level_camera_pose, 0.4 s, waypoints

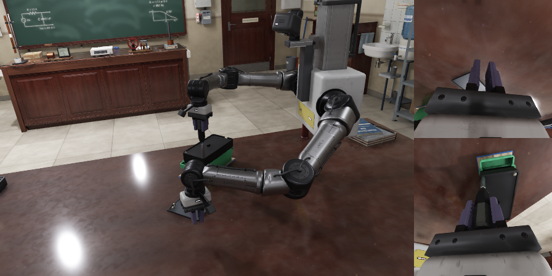R -56 514 1269, 0 100 0, -83 0 56, 29. L -74 691 878, 0 100 -2, -94 -1 -34, 14. Base. Camera 779, -2 41 91, 100 6 0
R486628567500600500417500556029 L481673469500600498406499466014 B500500500

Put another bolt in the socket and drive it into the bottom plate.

R486613567500600500417500556000 L482673470
